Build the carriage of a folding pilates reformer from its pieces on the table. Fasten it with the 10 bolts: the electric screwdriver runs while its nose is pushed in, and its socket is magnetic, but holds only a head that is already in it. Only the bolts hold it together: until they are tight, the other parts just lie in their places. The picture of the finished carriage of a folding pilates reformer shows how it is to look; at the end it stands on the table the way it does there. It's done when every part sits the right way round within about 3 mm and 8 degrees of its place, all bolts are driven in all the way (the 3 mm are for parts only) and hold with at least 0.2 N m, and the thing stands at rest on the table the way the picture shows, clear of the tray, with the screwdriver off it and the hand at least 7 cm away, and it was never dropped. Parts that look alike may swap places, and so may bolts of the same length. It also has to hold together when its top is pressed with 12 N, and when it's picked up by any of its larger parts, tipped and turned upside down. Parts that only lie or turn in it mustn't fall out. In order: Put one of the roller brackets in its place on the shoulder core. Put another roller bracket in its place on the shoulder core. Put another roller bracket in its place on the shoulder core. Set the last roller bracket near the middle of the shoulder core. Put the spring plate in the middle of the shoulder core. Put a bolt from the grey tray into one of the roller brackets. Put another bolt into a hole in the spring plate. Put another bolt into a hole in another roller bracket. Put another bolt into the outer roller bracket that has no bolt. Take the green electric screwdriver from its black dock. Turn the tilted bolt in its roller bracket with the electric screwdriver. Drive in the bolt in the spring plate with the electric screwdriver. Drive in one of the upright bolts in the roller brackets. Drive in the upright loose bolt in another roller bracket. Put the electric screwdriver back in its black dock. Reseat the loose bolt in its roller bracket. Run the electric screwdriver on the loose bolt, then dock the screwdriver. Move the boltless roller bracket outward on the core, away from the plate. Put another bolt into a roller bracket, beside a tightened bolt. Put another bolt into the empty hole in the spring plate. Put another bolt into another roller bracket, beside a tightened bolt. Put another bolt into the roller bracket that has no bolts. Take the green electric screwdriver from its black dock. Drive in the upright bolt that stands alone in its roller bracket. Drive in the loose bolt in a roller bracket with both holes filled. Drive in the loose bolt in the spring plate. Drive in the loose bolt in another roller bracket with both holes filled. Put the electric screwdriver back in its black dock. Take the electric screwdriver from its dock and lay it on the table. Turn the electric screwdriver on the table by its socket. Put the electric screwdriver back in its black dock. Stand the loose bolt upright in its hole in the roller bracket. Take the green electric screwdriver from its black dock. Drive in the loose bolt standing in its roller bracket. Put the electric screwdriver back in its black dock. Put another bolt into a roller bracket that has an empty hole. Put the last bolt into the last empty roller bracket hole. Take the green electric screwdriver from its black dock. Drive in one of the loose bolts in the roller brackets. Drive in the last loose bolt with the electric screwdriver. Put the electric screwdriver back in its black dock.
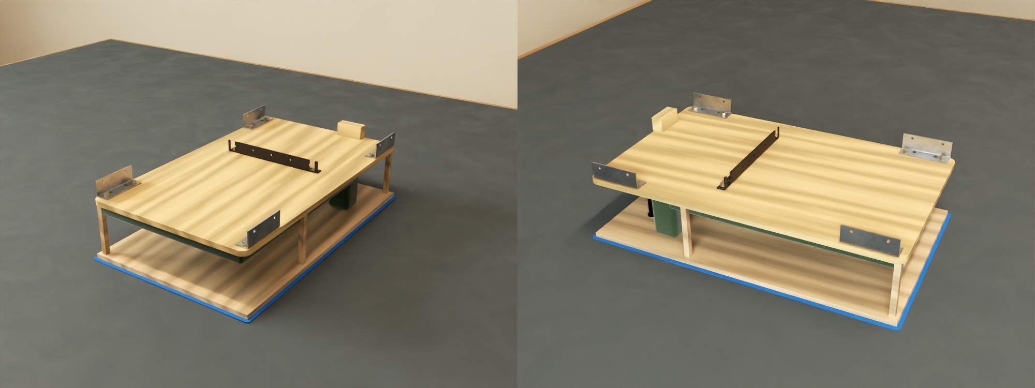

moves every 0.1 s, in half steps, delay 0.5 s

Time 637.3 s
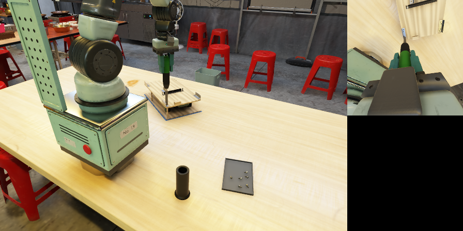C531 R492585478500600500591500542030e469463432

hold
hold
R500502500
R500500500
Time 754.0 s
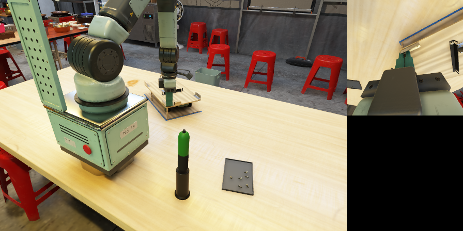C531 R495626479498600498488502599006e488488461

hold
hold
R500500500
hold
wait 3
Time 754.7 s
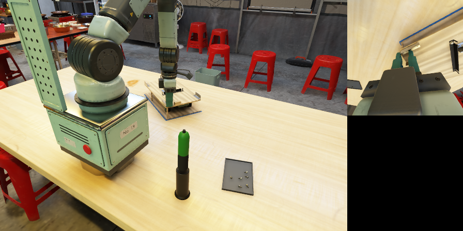C531 R495626479498600498488502599022e489488461

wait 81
R500500500500500500492
R500498500
R500498500497498497489
R500498500493496495500
R500498500492494494500
R500500500491492492500
R501500502492492494500
R501500502493494495500
R501500502495496497500
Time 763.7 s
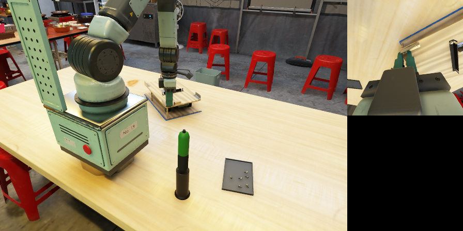C531 R494625479499600496487503599011e486488462

R500500500
hold
hold
hold
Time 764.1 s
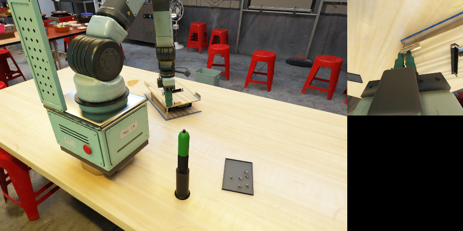C531 R495625479504599491483510598011e482488466

hold
hold
hold
hold
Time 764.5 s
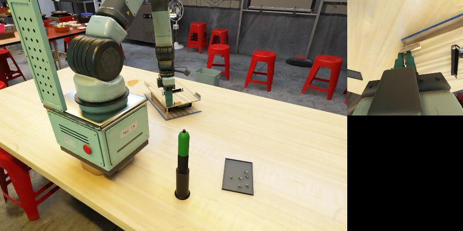C531 R495625479505599489481512597011e481488467

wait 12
R500500500500500500489
hold
hold
R499500498
hold
hold
hold
hold
hold
hold
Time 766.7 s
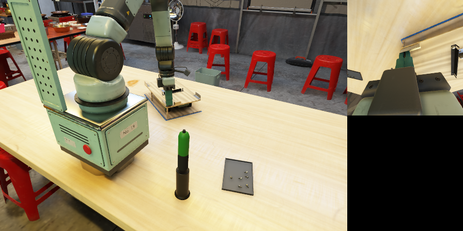C531 R495625480505599489482512598005e481488467

hold
hold
hold
hold
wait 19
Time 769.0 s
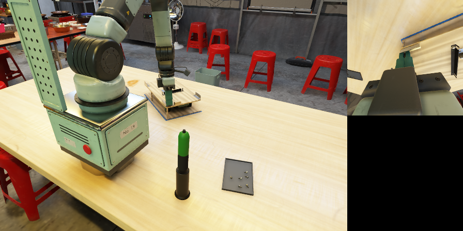C531 R495625480505599489482512598005e481488467

hold
hold
hold
hold
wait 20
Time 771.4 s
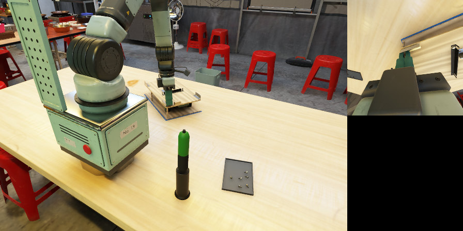C531 R495625480505599489482512598005e481488467

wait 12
R499500498500500500514
R499500498500500500505
hold
hold
hold
R498500501500504500500
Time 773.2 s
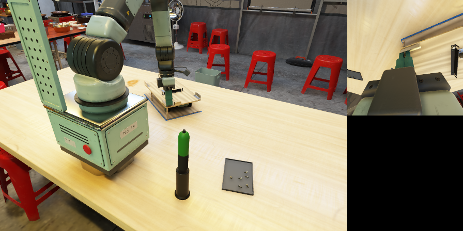C531 R495625480505599489482512598005e481488467

R498500501502508499500
R498500501502512499500
R499500498502514499500
R499500498502512499500
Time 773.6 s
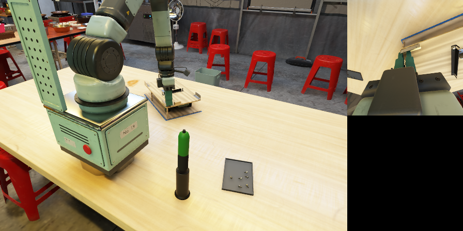C531 R495625479505599489482512598009e480488467

hold
R500500500
R501500502500500500491
hold
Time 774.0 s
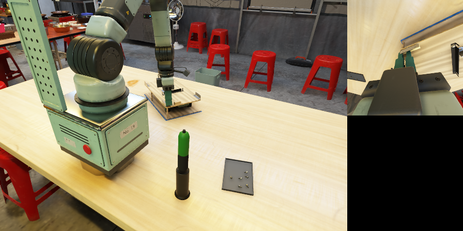C531 R494625479505599489489511599009e480488467

hold
hold
hold
hold
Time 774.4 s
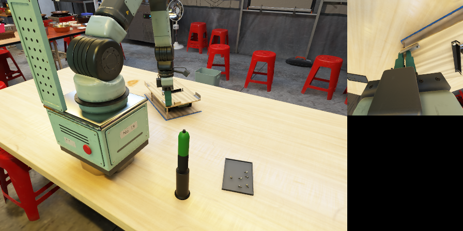C531 R494625479505599490492511599009e479488467

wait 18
R500502503500492500500
R500502503498484501500
R500502503497478503500
R500502503497474503500
R500502503498480501500
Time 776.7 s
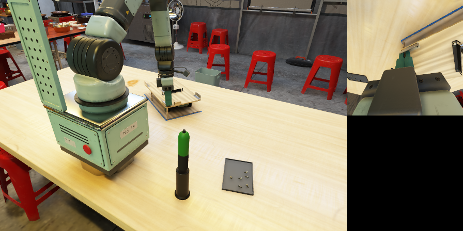C531 R494625479505599489492511599004e480488467

hold
R501502502
hold
hold
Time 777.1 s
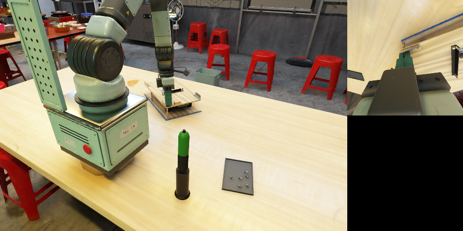C531 R494625479505599488478513597005e480488467

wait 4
R501502502500492500500
R501500502498482501500
R501500502498476501500
R501500502497476503500
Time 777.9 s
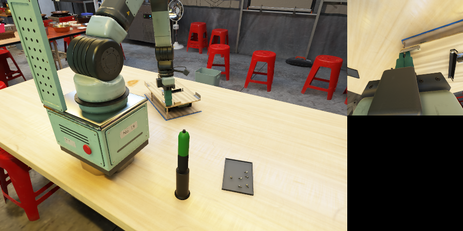C531 R494625480505599488475513596005e481488467

R501500502498484501500
R503500500500492500500
hold
hold
hold
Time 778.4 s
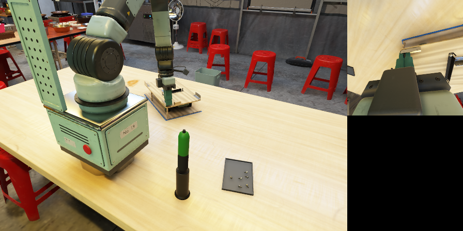C531 R494625480506599488463514592005e482489466

hold
hold
hold
hold
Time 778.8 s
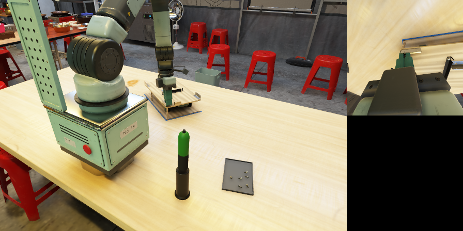C531 R494625480505599487458514590005e482489466

R501500502500494500500
R501500502498484501500
R500502503497478503500
R500502503497476503500
R500502503498482501500
hold
R500500500500498500500
hold
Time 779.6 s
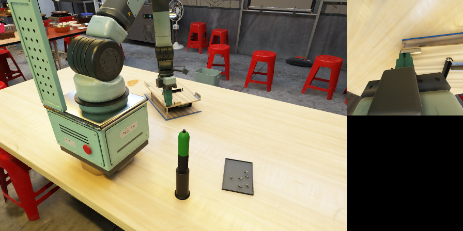C531 R494625480505599487452514587005e483489466

hold
hold
hold
hold
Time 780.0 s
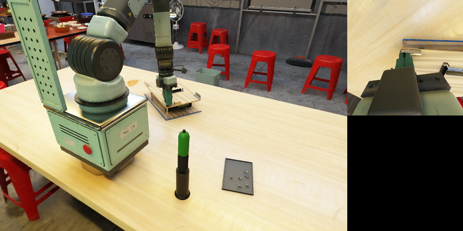C531 R494625480506599486443515581005e483489466

hold
hold
hold
hold
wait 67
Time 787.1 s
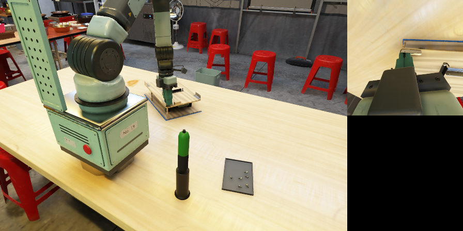C531 R494625480506599486443515581005e483489466

hold
hold
hold
hold
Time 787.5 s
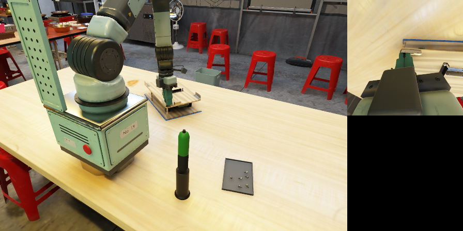C531 R494625480506599486443515581005e483489466

hold
hold
hold
hold
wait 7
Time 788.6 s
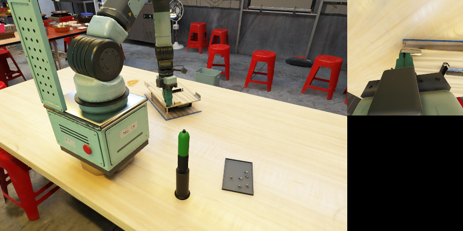C531 R494625480506599486443515581005e483489466

hold
hold
hold
hold
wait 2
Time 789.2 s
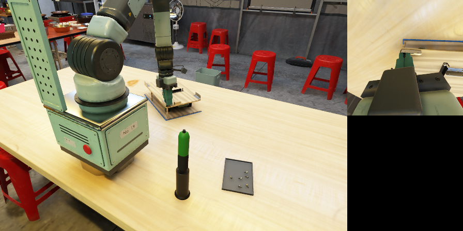C531 R494625480506599486443515581005e483489466

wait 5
R503500500
hold
R504500499
hold
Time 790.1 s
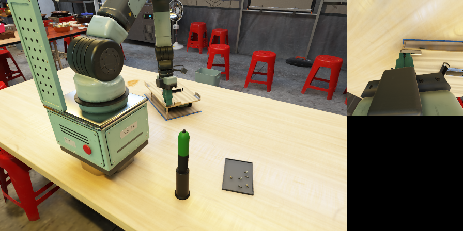C531 R494625480506599486443515581005e483489466

hold
hold
hold
hold
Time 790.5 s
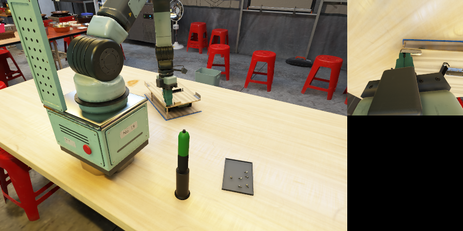C531 R494625480505599486443514581005e484489466

hold
hold
hold
hold
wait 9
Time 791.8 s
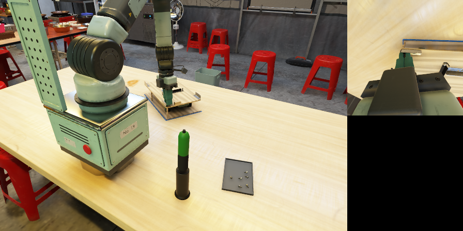C531 R494625480505599486443514581005e484489466

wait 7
R503500497
R505502496
hold
hold
hold
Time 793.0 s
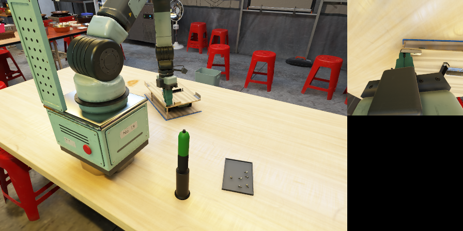C531 R494625480505599486443514581005e484489466

hold
hold
hold
hold
hold
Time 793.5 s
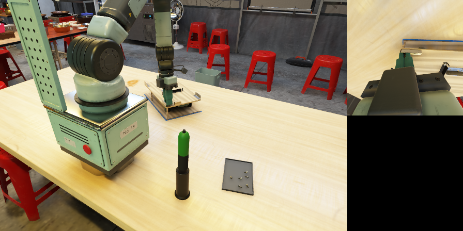C531 R494625480505599487443514581005e484489465

hold
hold
hold
hold
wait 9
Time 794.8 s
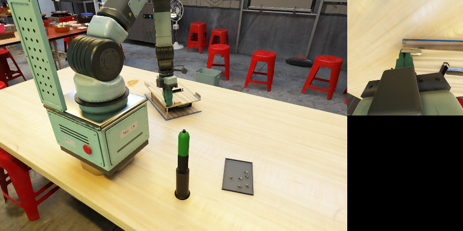C531 R494625480505599487443514581005e484489465

hold
hold
hold
hold
hold
R503500497
hold
R502500499
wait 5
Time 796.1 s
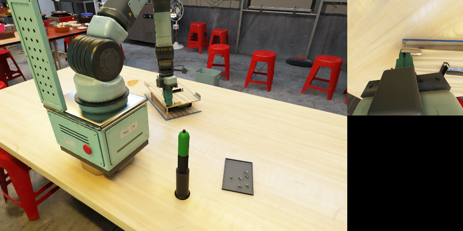C531 R494625480505599487443514581005e484489466

hold
hold
hold
hold
hold
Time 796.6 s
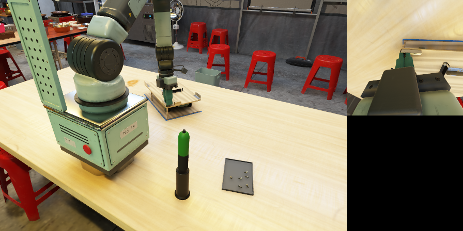C531 R494625480506599486443514581005e484489466

hold
hold
hold
hold
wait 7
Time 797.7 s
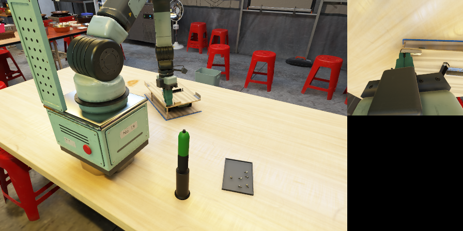C531 R494625480506599486443514581005e484489466

hold
hold
hold
hold
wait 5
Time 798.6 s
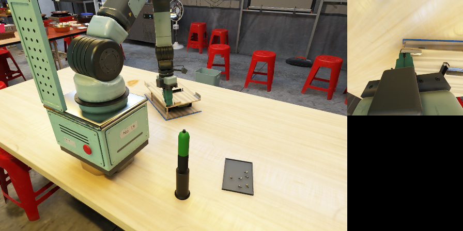C531 R494625480506599486443514581005e484489466

hold
hold
hold
hold
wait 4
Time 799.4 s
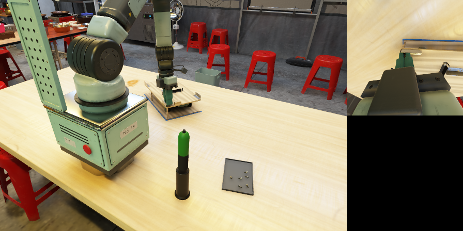C531 R494625480506599486443514581005e484489466

hold
hold
hold
hold
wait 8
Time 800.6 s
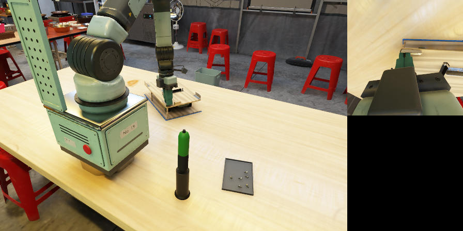C531 R494625480506599486443514581005e484489466

hold
hold
hold
hold
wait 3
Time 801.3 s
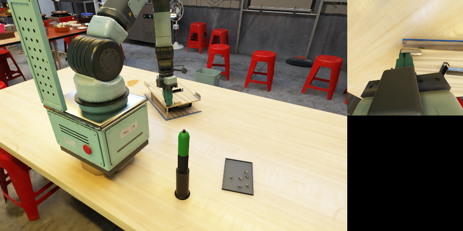C531 R494625480506599486443514581005e484489466

hold
hold
hold
hold
hold
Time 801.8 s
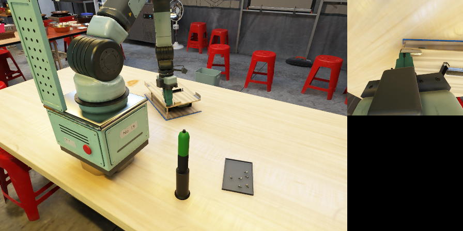C531 R494625480506599486443514581005e484489466

hold
hold
hold
hold
R502502499500500500514
R502502499500500500506
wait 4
R500498500500500500503
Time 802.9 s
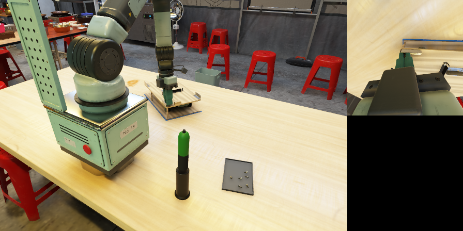C531 R494625480506599486444514581011e484489466

R500496500
R500490500500500500511
R501484502
R501478502500502500500e492484488
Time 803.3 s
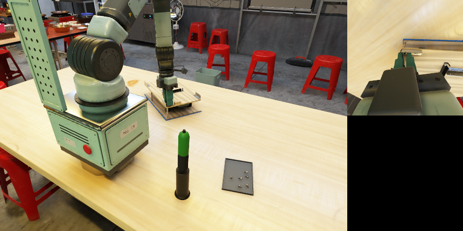C531 R494626480506599486443514581011e484489466

R500476503502506499500
R497480503502514499500
R497490503503524497500
R497498503503532497500
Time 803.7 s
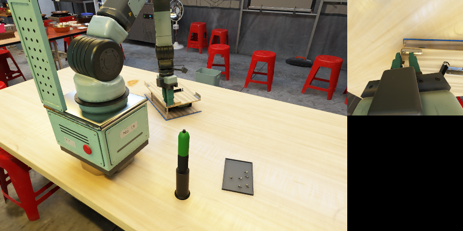C531 R494624480506599486443515581022e484488464

R496500501505536496500
R497500503506538498500
R494500502506538498500
R494500502504538499500
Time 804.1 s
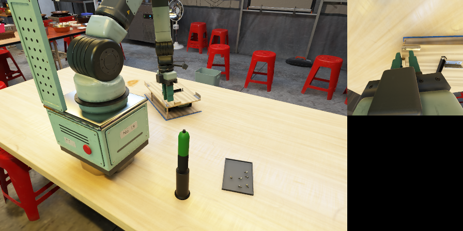C531 R494620481506599487452514587022e481485462

R496498501503536497500
R498498501503536497500
R496500501506536498500
R496500501506536498500
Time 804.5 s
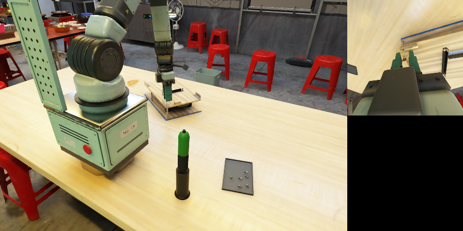C531 R493620481505599490477511597022e480484463

R496498501504536499500
R494498502504538499500
R496500501504538499500
R496500501503536500500
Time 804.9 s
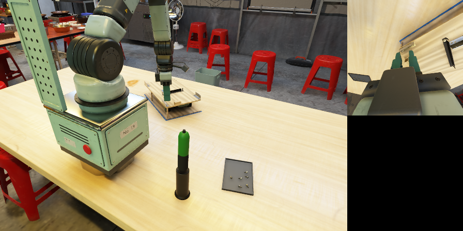C531 R492620481504600492504508600022e478484463

R494500500503536500500
R494500500504538499500
R494500500504538499500
R494500502503536500500
